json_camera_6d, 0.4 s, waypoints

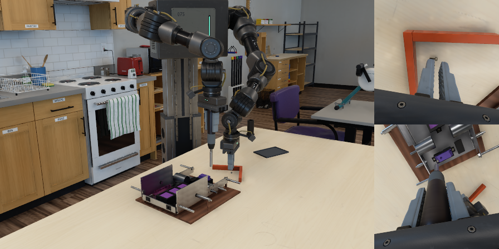R 90 11 1316, 1 97 26, -59 -20 78, 30. L 188 179 1527, 1 97 26, -36 24 -90, 9. Base. Camera 602, -2 -97 -26
{"right": {"position": [0.090, 0.011, 1.316], "rotation": [-0.809, 0.158, -0.567, -0.588, -0.201, 0.783], "gripper": 0.030}, "left": {"position": [0.188, 0.179, 1.527], "rotation": [0.933, 0.082, -0.351, -0.360, 0.245, -0.900], "gripper": 0.009}, "base": [0.000, 0.000, 0.000]}

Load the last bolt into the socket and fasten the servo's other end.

{"right": {"position": [0.090, 0.010, 1.316], "rotation": [-0.809, 0.158, -0.567, -0.588, -0.201, 0.783], "gripper": 0.000}, "left": {"position": [0.190, 0.176, 1.531], "rotation": [0.660, 0.186, -0.728, -0.751, 0.181, -0.635], "gripper": 0.009}, "base": [0.000, 0.000, 0.000]}
